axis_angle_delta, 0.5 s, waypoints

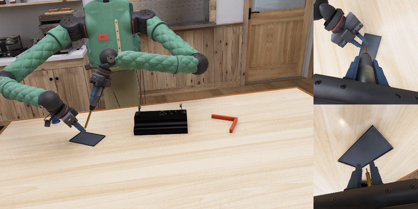R 767 -157 59, -22 47 -86, -91 -42 0, 20. L 729 -79 188, 20 -44 -87, -80 44 -41, 31. Base. Camera 1909 113 635, -92 8 -39, 12 99 -8

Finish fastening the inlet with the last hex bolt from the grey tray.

right position: -0.9 0.2 1.5; rotation: -0.39 -0.60 0.70 5.5
left position: -0.2 5.0 5.5; rotation: 0.73 0.00 -0.69 6.8; gripper: 2.1
base: 0.0 0.0 0.0
